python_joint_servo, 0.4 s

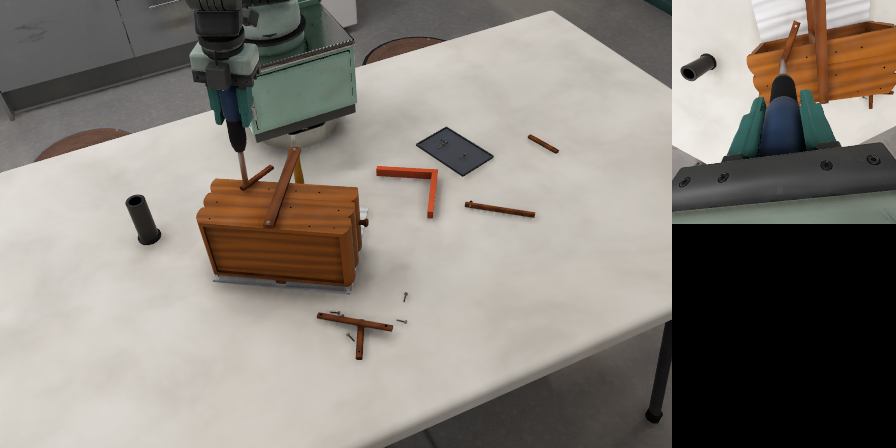R joints 13 14 -12 118 -1 48 9, 351 -199 316, -2 -6 -100, 55 83 -6, 34. Camera 1240 -337 920, -67 22 -70, 39 92 -8
arm.servo_j([0.230, 0.239, -0.207, 2.065, -0.020, 0.836, 0.162])
arm.gripper.move(0.034)

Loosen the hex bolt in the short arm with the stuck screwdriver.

arm.servo_j([0.219, 0.239, -0.206, 2.094, -0.031, 0.792, 0.179])
arm.gripper.move(0.000)
